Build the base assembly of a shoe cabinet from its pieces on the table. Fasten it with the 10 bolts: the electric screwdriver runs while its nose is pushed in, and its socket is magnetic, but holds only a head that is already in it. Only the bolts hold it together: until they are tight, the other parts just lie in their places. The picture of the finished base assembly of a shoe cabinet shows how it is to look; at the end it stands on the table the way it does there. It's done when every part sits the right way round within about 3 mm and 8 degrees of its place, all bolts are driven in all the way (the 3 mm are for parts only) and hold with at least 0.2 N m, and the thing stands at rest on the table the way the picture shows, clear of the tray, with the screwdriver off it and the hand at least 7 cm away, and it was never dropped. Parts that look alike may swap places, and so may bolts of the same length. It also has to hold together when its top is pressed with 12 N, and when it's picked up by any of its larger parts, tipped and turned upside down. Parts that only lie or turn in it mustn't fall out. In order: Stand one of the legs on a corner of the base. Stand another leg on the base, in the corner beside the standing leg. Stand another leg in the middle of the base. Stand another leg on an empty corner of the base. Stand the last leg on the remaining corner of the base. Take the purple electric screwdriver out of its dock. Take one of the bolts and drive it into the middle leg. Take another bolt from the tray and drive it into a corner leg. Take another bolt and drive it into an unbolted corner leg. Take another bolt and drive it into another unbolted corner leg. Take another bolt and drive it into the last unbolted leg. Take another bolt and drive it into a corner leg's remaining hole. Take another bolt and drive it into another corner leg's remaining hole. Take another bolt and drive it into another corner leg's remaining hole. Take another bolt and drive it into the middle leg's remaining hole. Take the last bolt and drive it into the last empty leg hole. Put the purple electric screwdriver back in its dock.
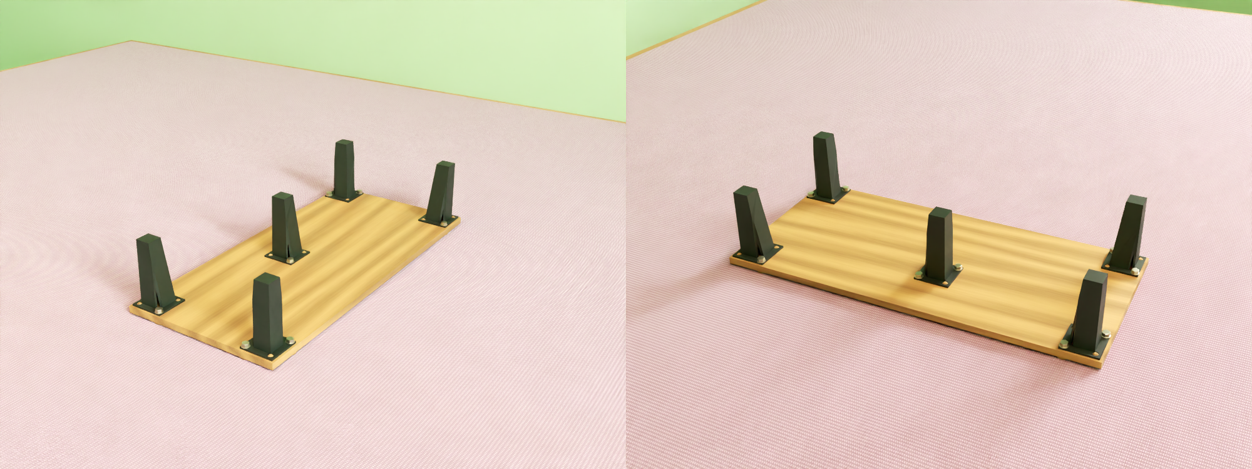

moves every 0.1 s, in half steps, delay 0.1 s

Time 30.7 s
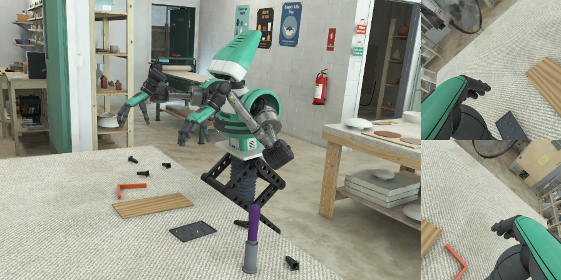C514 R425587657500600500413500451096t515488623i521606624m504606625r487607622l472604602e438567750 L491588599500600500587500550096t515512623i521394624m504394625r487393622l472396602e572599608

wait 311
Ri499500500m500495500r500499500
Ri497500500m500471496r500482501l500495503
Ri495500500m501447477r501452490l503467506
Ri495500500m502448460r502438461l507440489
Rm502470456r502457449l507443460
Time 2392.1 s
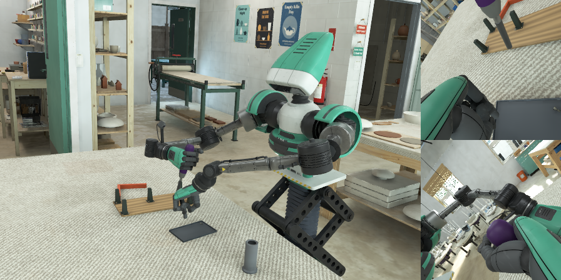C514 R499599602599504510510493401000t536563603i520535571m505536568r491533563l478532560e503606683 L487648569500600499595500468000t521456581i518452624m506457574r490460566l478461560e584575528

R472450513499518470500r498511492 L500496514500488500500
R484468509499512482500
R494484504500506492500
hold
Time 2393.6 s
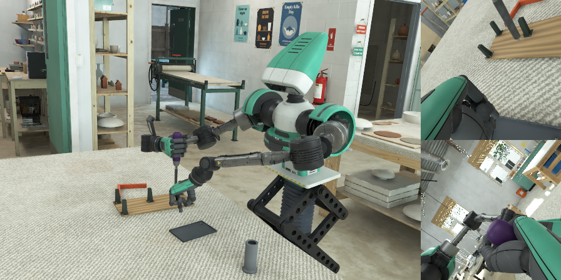C514 R488591609599489500500492400000t535563603i519535571m505536568r491533563l478532560e499608692 L480647577500600500596500473000t521456581i518452624m506457574r490460566l478461560e578575533

B518443500
Rr499511492l500510489 B518444500
Ri502510483 B516449500
B513458500
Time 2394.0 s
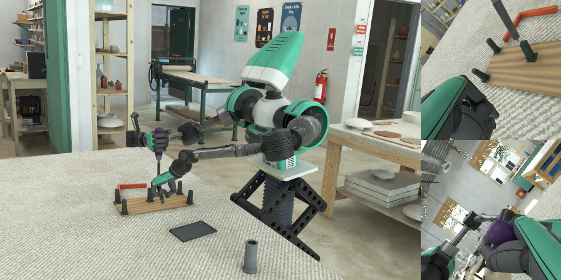C514 R466591629599488500499492400000t535563603i519535571m505536568r491533563l478532560e477608712 L459647596500600499596500473000t521456581i518452624m506457574r490460566l478461560e556575553

B509471500
B505485500
hold
hold
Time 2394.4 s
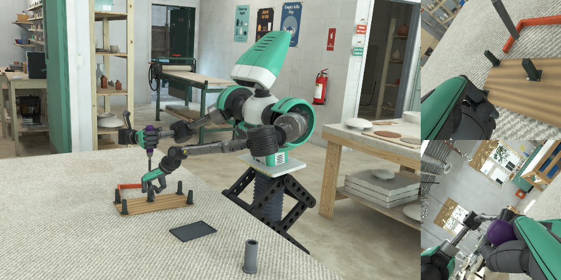C514 R460591634599488500499492400000t535563603i520535571m505536568r491533563l478532559e471608718 L453647602500600499596499473000t521456581i518452624m506457574r490460566l478461560e550575558

hold
hold
hold
hold
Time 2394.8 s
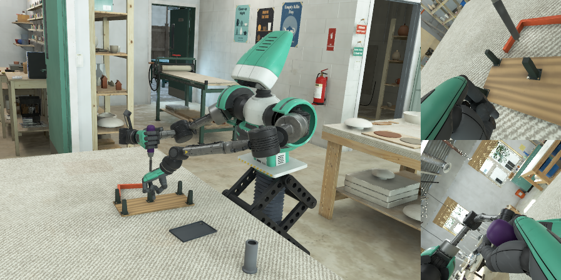C514 R461591634599488500499492400000t535563603i520535571m505536568r491533563l478532559e471608718 L454647602500600499596500473000t521456581i518452624m506457574r490460566l478461560e550575558

hold
hold
hold
hold
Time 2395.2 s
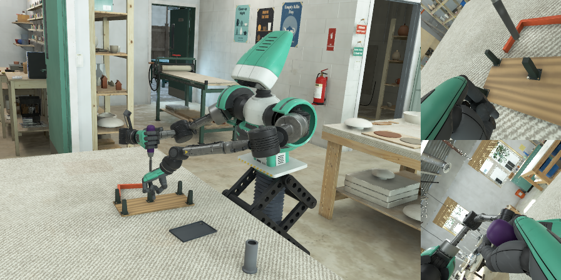C514 R461591634599488500499492400000t535563603i520535571m505536568r491533563l478532559e471608718 L454647601500600499596500473000t521456581i518452624m506457574r490460566l478461560e550575558

hold
hold
hold
hold
Rl500511489
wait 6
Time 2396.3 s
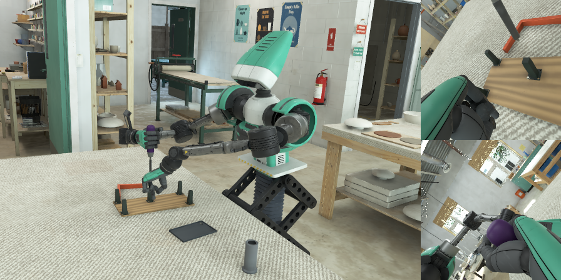C514 R461591634599488500499492400000t535563603i520535571m505536568r491533563l478532560e471608718 L454647601500600499596500473000t521456581i518452624m506457574r490460566l478461560e550575558

hold
R502500500
R502506502
R504518502e508514496
R506532502
R510542500
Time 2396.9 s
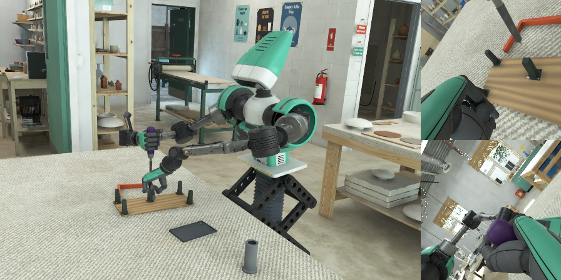C514 R461594634599488500499492400000t535563603i520535571m505536568r491533563l478532560e472609718 L454647602500600499596500473000t521456581i518452624m506457574r490460566l478461560e550575558

R506536502
R504526502
R502510502
hold
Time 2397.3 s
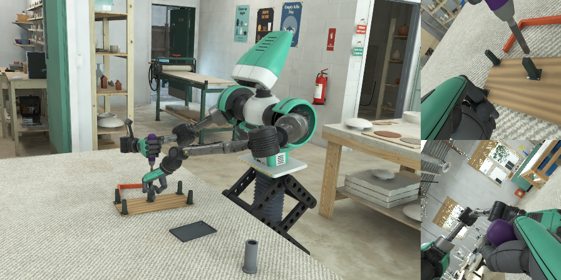C514 R462601634599488500499492400000t535563603i520535571m505536568r491533563l478532560e474613717 L454647602500600499596500473000t521456581i518452624m506457574r490460566l478461560e550575558

R502498500
hold
hold
Rl500510489
hold
hold
hold
Ri502510484
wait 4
